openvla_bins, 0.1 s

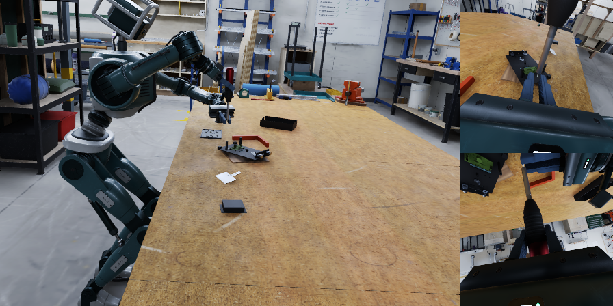R 5 -278 1746, 75 57 34, -18 -31 93, 34. L -13 -139 1802, 26 52 -81, -96 3 -28, 12. Base. Camera 511, 6 -95 -30

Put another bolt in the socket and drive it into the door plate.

133 128 123 128 128 128 0 127 126 130 123 125 124 27 128 128 128
